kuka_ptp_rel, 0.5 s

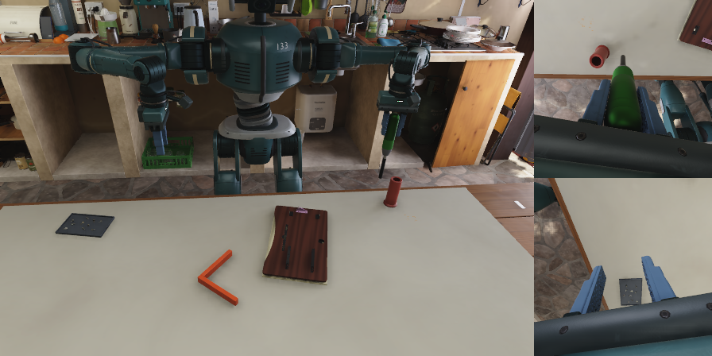R joints 105 72 -97 122 -82 94 -39, 371 -299 1061, 0 0 -100, 100 -1 0, 48. L joints 101 91 -91 127 -84 99 23, 314 384 1058, 0 0 -100, -22 -98 0, 33. Torso joints 443. Base. Camera 1277 -112 1543, -83 10 -55, 10 99 2

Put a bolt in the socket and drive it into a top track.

R: PTP_REL {A1 -4.78, A2 8.36, A3 -1.53, A4 -2.94, A5 -5.49, A6 -3.25, A7 -27.31}
R: GRIP(33.9)
L: PTP_REL {A1 -3.08, A2 -13.92, A3 -0.23, A4 -2.17, A5 -0.67, A6 -3.77, A7 11.52}
L: GRIP(0.1)
